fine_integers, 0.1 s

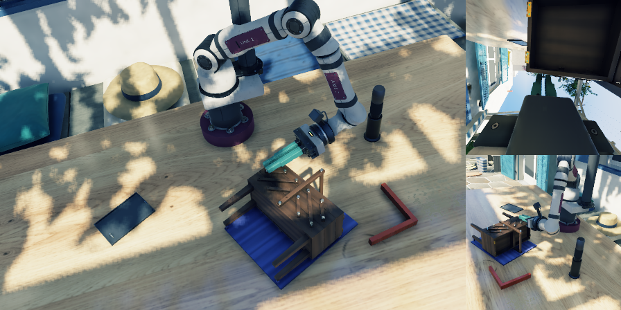R 310 54 137, 18 -96 -22, 98 18 1, 6. Camera 971 -83 947, -67 5 -74, 24 96 -14
31024,5447,13742,12183,14584,-9701,604

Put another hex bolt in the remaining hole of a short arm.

31024,5446,13543,12183,14593,-9698,0
